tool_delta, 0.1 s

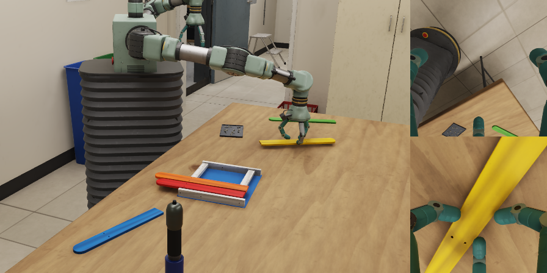R 376 642 1765, -1 100 0, -16 -1 99, 45, tips 0 -33 135, 25 16 134, -25 15 134. L -45 370 2486, -1 100 0, 46 0 89, 140, tips 0 78 147, 68 -39 147, -68 -39 147. Base. Camera 1421, 1 34 94, 100 -2 0

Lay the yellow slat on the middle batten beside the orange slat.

R500500475500500500484t500505497i497497497m504497497 L500500500500500500499t500500500i500500500m500500500 B500500500
